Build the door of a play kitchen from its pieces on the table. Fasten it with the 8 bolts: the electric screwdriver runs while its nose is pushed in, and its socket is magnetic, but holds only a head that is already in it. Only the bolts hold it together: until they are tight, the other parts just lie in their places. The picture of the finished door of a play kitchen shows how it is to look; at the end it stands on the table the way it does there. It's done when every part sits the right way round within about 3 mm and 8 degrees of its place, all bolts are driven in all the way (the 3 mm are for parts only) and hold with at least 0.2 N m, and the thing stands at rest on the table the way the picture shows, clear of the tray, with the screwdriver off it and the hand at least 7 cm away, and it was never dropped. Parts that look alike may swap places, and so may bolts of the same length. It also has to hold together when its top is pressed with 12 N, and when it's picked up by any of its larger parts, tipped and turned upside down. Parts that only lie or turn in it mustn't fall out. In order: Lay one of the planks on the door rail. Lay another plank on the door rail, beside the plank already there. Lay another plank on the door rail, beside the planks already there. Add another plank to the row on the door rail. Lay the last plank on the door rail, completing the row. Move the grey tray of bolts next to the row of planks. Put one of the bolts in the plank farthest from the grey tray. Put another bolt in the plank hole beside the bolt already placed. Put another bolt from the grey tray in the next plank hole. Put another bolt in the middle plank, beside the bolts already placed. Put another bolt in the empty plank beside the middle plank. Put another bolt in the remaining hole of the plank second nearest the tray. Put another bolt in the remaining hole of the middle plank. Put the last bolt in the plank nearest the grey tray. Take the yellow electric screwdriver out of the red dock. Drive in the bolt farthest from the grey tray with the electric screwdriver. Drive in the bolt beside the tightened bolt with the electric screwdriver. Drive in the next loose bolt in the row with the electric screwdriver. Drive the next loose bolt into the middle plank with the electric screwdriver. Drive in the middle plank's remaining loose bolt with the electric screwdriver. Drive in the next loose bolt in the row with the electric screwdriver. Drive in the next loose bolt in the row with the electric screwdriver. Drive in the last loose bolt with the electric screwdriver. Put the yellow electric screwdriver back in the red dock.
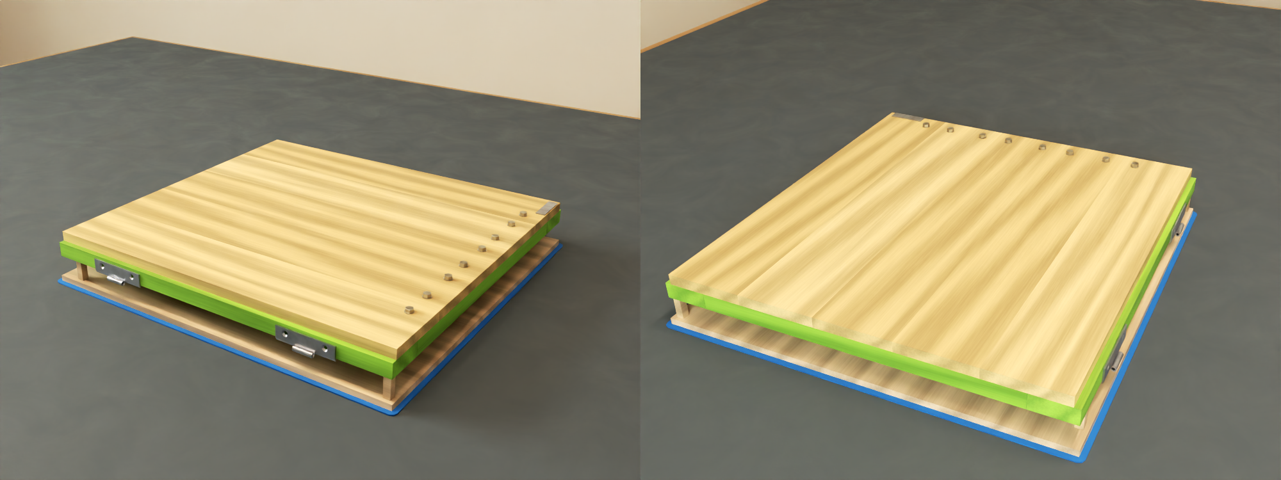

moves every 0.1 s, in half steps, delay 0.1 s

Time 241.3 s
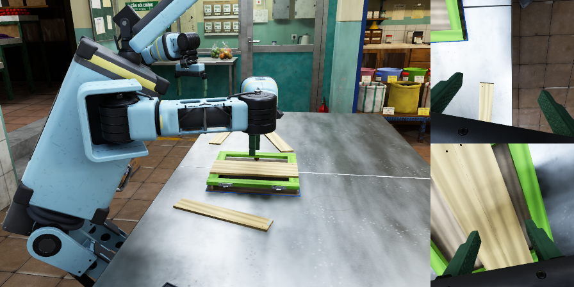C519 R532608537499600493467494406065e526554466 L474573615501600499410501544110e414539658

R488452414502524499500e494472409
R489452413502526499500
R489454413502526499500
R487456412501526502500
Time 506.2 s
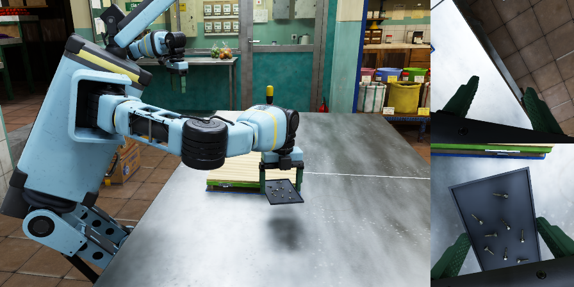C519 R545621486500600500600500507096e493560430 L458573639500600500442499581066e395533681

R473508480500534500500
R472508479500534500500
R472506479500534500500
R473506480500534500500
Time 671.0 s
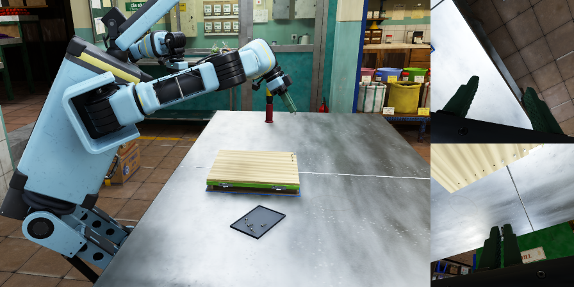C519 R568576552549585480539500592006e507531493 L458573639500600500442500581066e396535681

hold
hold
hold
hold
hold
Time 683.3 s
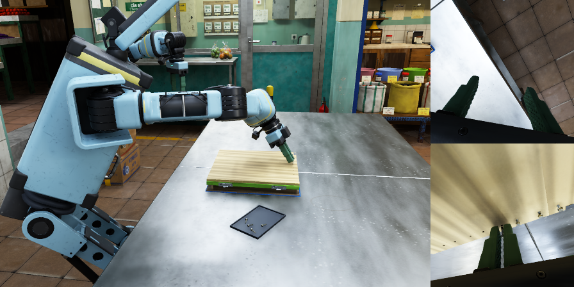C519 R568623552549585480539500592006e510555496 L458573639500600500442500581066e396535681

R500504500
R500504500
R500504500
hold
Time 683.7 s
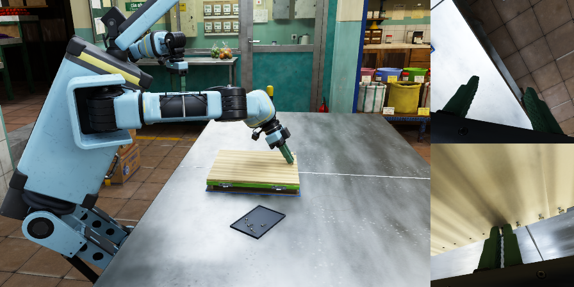C519 R568624552549585480539500592006e510555496 L458573639500600500442500581066e396535681

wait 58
R500500500500500500514
R500500500500500500507
hold
hold
hold
hold
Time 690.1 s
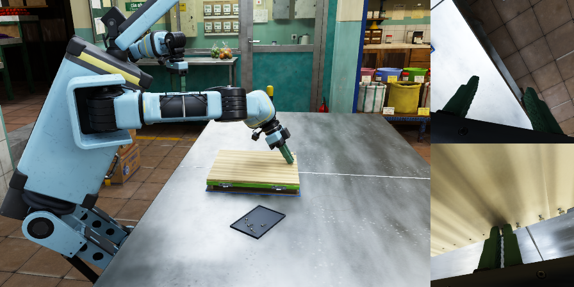C519 R568624552549585480539500592010e510556496 L458573639500600500442500581066e396535681

hold
hold
hold
hold
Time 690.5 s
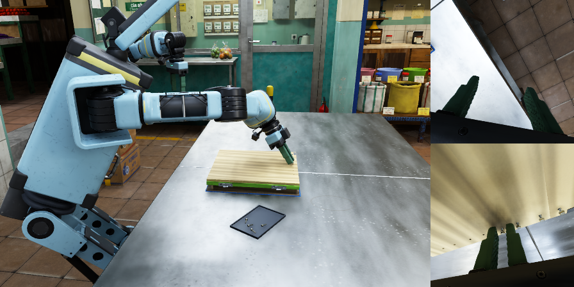C519 R568624552549585480539500592013e510556496 L458573639500600500442500581066e396535681

hold
hold
hold
hold
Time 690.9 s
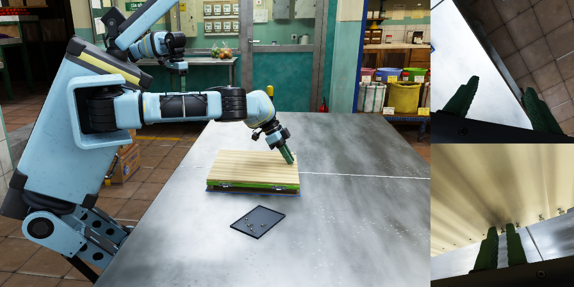C519 R568624552549585480539500592013e510556496 L458573639500600500442500581066e396535681

hold
hold
hold
hold
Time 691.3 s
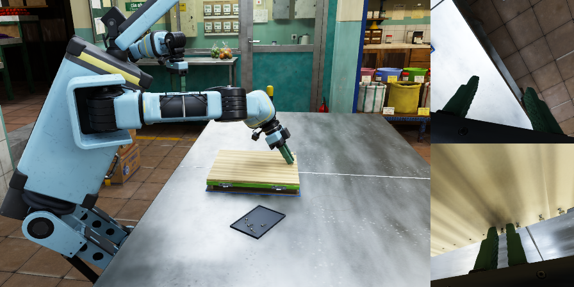C519 R568624552549585480539500592013e510556496 L458573639500600500442500581066e396535681

hold
hold
hold
hold
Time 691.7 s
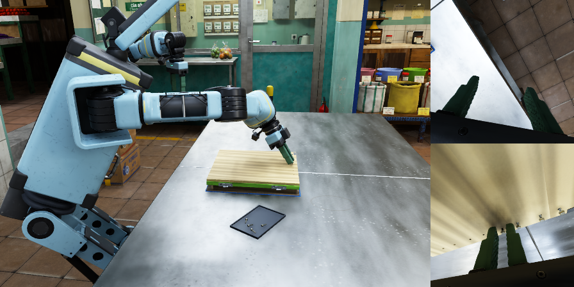C519 R568624552549585480539500592013e510556496 L458573639500600500442500581066e396535681

hold
hold
hold
hold
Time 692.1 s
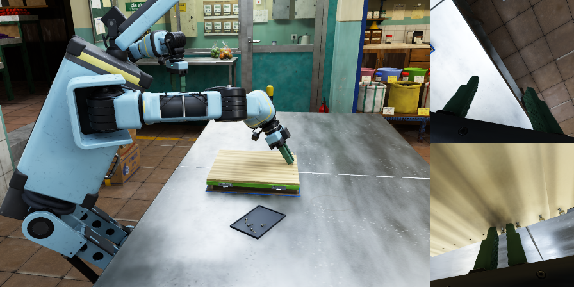C519 R568624552549585480539500592013e510556496 L458573639500600500442500581066e396535681

hold
hold
hold
hold
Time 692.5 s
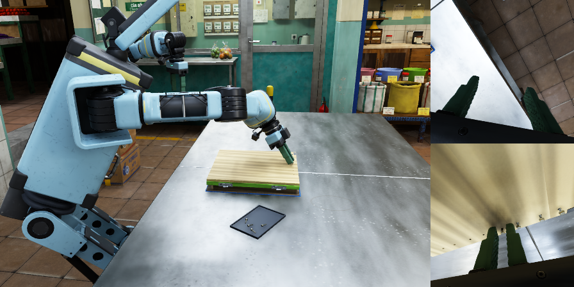C519 R568624552549585480539500592013e510556496 L458573639500600500442500581066e396535681

hold
hold
hold
hold
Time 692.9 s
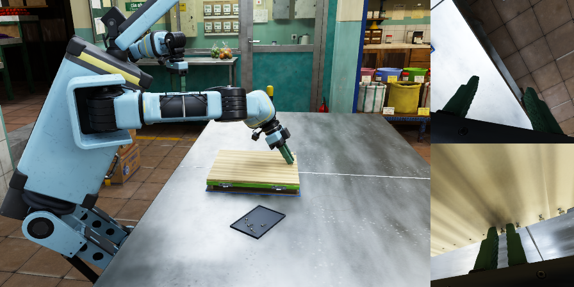C519 R568624552549585480539500592013e510556496 L458573639500600500442500581066e396535681

hold
hold
hold
hold
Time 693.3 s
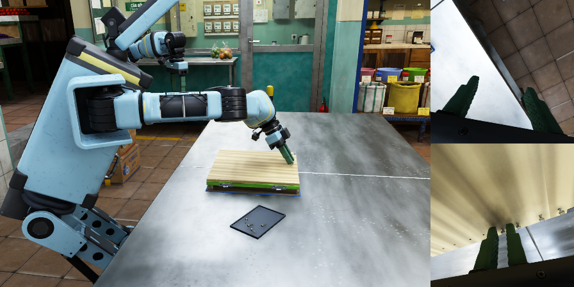C519 R568624552549585480539500592013e510556496 L458573639500600500442500581066e396535681

hold
hold
hold
hold
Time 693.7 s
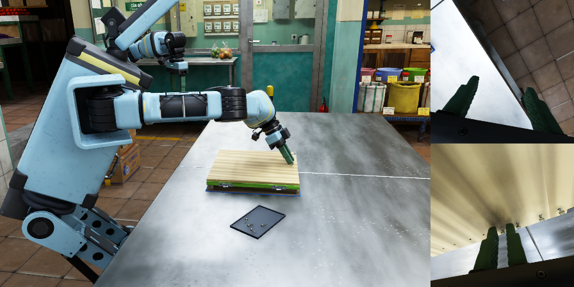C519 R568624552549585480539500592013e510556496 L458573639500600500442500581066e396535681

hold
hold
hold
hold
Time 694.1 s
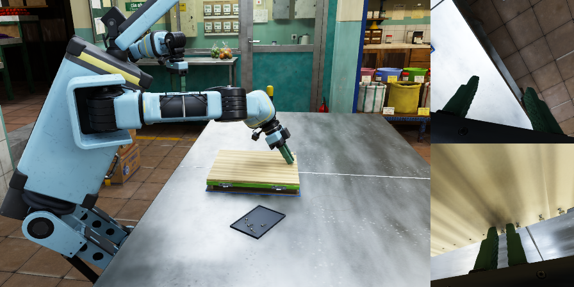C519 R568624552549585480539500592013e510556496 L458573639500600500442500581066e396535681

hold
hold
hold
hold
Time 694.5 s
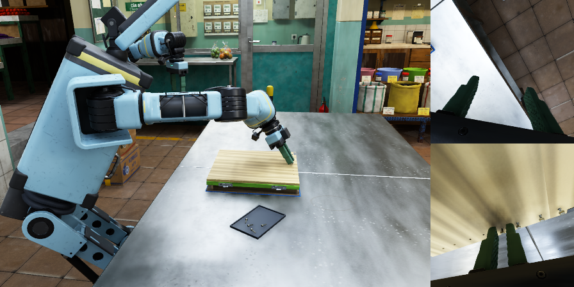C519 R568624552549585480539500592013e510556496 L458573639500600500442500581066e396535681

hold
hold
hold
hold
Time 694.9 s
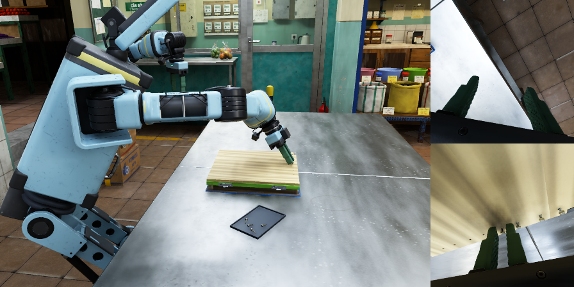C519 R568624552549585480539500592013e510556496 L458573639500600500442500581066e396535681

hold
hold
hold
hold
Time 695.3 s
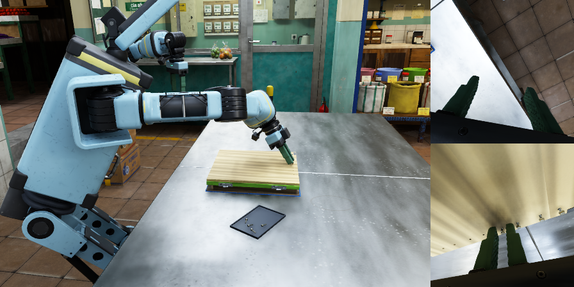C519 R568624552549585480539500592013e510556496 L458573639500600500442500581066e396535681

hold
hold
hold
hold
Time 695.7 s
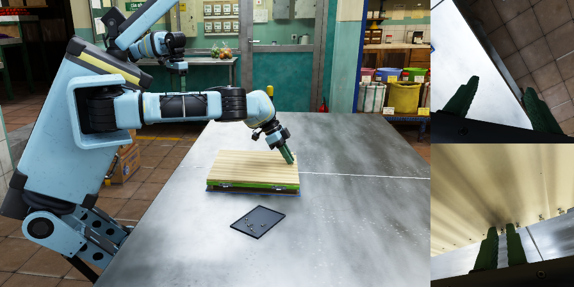C519 R568624552549585480539500592013e510556496 L458573639500600500442500581066e396535681

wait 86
R500496500
R499488498503502500505
R497478492506504498500
R492470479512510496503
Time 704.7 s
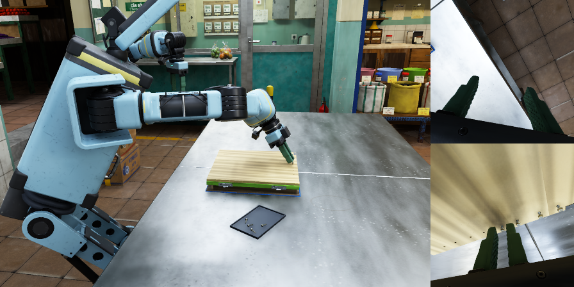C519 R568623552549585481539498592018e510555495 L458573639500600500442500581066e396535681

R484466462522520493500
R477464447531528491500
R471466432539536488500
R468470424546542488504
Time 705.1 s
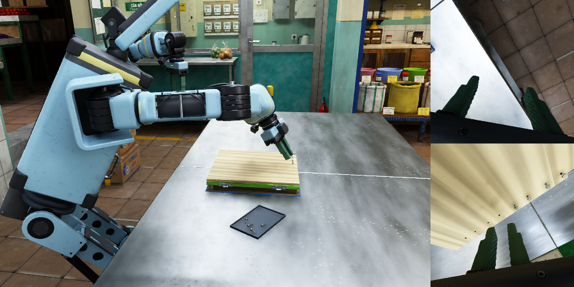C519 R564615542551585488553479582017e511550481 L458573639500600500442500581066e396535681

R467478420550544490500
R466482418550542493505
R466488418551542494500e455510381
R467492420550542497500
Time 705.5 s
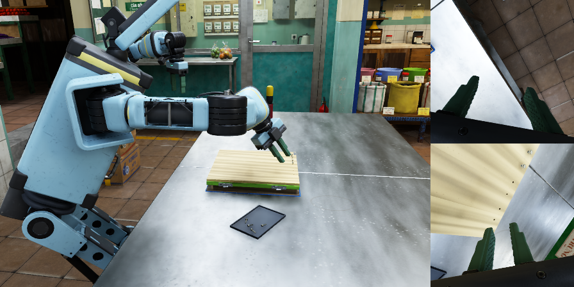C519 R556610525556583503572450547023e506551453 L458573639500600500442500581066e396535681

R465496421550542500500
R464502419551542501500
R464506419552540503500
R464510419555538506504
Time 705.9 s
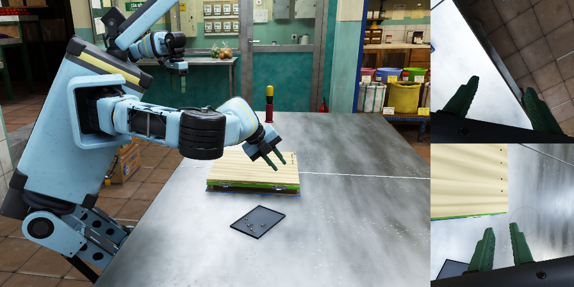C519 R549610507559579517580440500023e493555429 L458573639500600500442500581066e396535681

R464514419554538509500
R463520418553538510500
R464522419554536512497
R465528421554534515500
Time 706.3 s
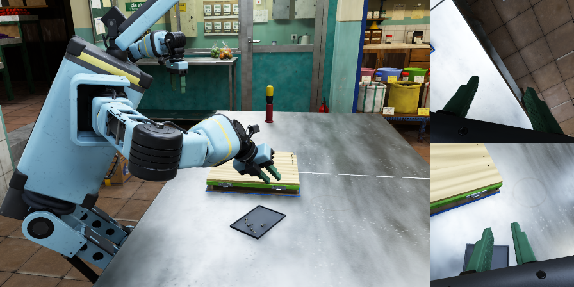C519 R541613489561573531577455455027e471556410 L458573639500600500442500581066e396535681

R465534421552534516500
R469538426548530517500e417490473
R473544438541524514500
R482546456530518510500
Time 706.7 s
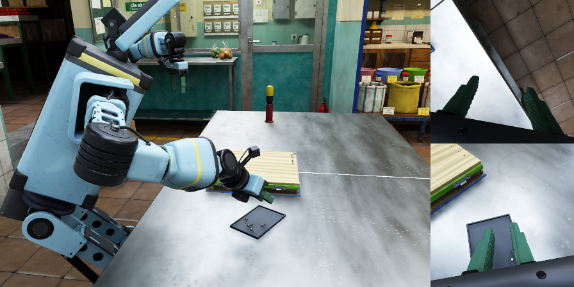C519 R534621472561567543566487426024e450554401 L458574639500600500442500581066e396535681

R490546473518510507500
R495542486508504504500
R498528497504502502500
R500516500
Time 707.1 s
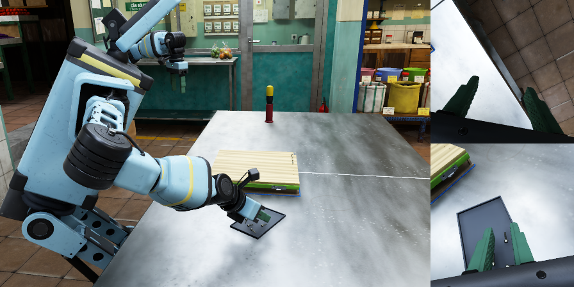C519 R532630467561564547561500421024e447554400 L458573639500600500442500581066e396535681

hold
hold
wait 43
R500502500500500500488
R499504498
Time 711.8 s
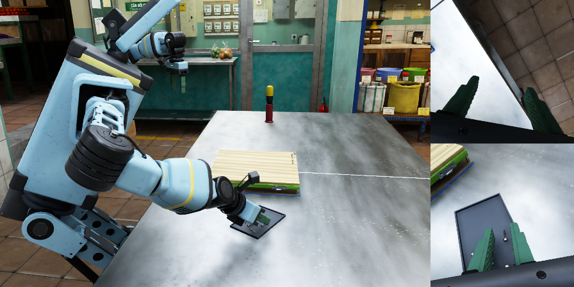C519 R532631467561564547561500420024e447555400 L458573639500600500442500581066e396535681

R500506497
R500508497
R502510499
R500510500
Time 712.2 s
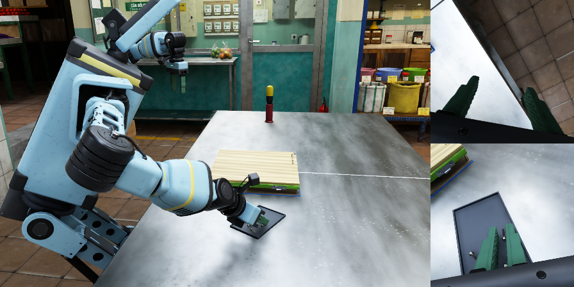C519 R532632466561564547561500421012e447556400 L458573639500600500442500581066e396535681

R500508500
R500506500
R500504500
R500504500
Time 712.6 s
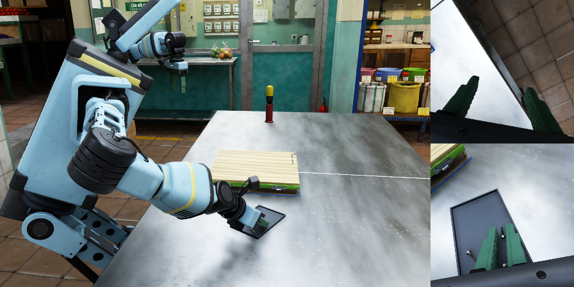C519 R532634466561564547561500421012e448557400 L458573639500600500442500581066e396535681

hold
hold
R500500500
hold
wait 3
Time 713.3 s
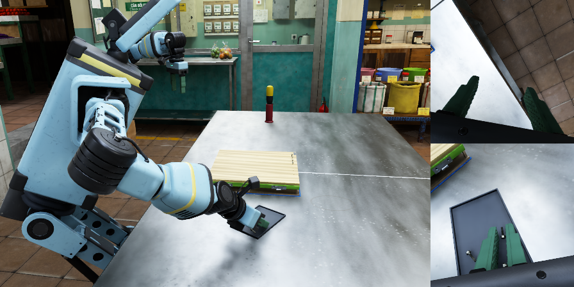C519 R532634466561564547561500421012e448557400 L458573639500600500442500581066e396535681

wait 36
R500500500500500500488
hold
hold
hold
hold
hold
hold
hold
hold
hold
hold
hold
R499498498
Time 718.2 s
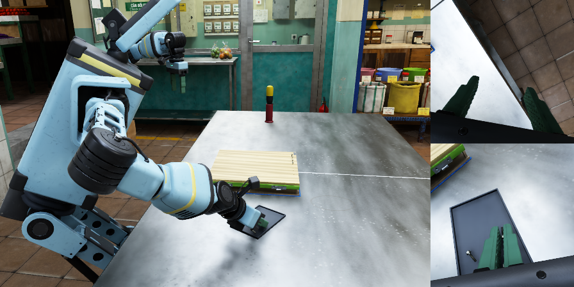C519 R532634466561564547561500421006e448557400 L458573639500600500442500581066e396535681

R499494498
R500482500
R500466500
R498448501
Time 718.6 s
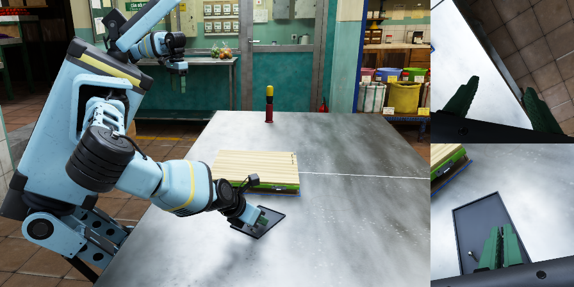C519 R532631466561564547561500420006e447556400 L458573639500600500442500581066e396535681

R500430500
R500416500
R501408502
R501404502e468474497
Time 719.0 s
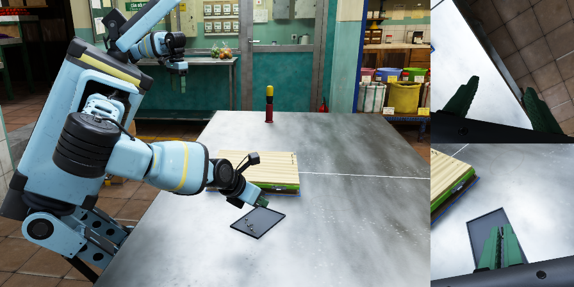C519 R532615466561564546560500420006e443549399 L458573639500600500442499581066e396535681

R500404500
R500402500
R500402500
R501408502e484502499
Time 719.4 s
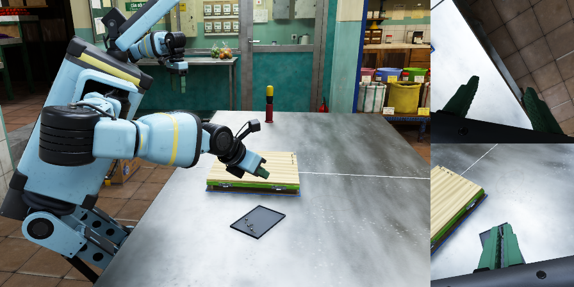C519 R532594466561564546560500420006e436543399 L458573639500600500442499581066e396535681

R501422502
R502444499
R502464499
R501482502
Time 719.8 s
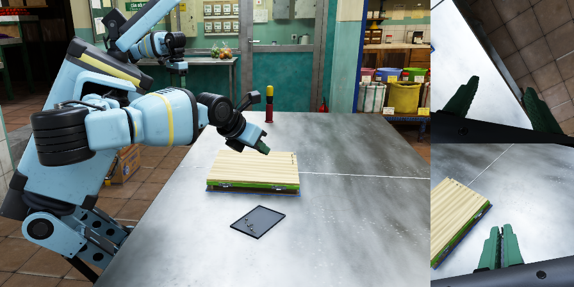C519 R532579466561564547561500420006e433544399 L458573639500600500442500581066e396535681

hold
hold
R500500500
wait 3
R502502499498498501500
R506502501
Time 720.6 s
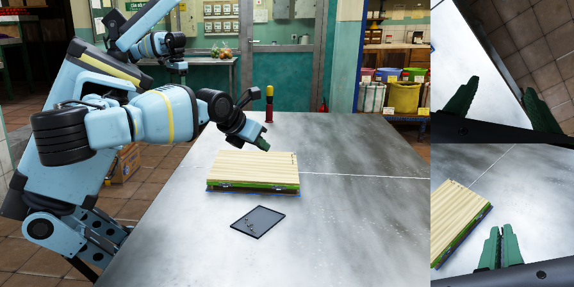C519 R532577466561564547561500420006e434544399 L458573639500600500442500581066e396535681

R508504504498496501500
R512508506497494502500e523514500
R516510508496492505500
R521512512495492506500
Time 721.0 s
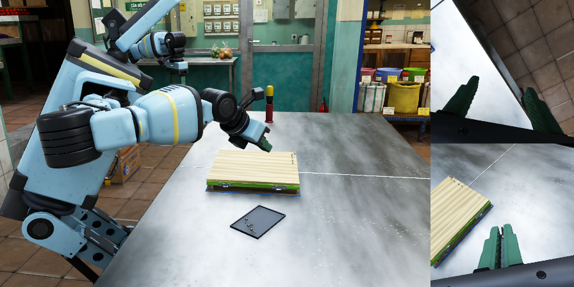C519 R533578467559566547563499422006e437545399 L458573639500600500442500581066e396535681

R524514515495490506500e546520505
R525516516493486508500
R529516518492484509500e557522512
R530518523490484510500
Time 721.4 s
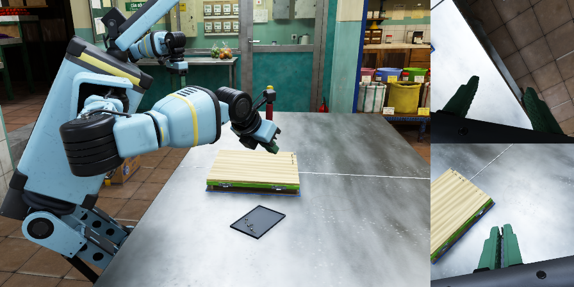C519 R538581470551570549569500428006e447549400 L458573639500600500442500581066e396535681

R532516529489482508500
R533516530489478508500
R534520535486476511500e577510532
R535520539483474510500
